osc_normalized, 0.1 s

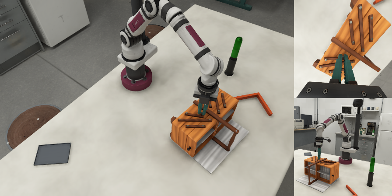R 442 -89 174, 0 0 -100, 93 37 1, 6. Camera 645 -603 921, -44 45 -78, 77 64 -6

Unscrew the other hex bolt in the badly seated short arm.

[0.000, 0.000, 0.000, 0.001, 0.003, 0.243, 0.88]
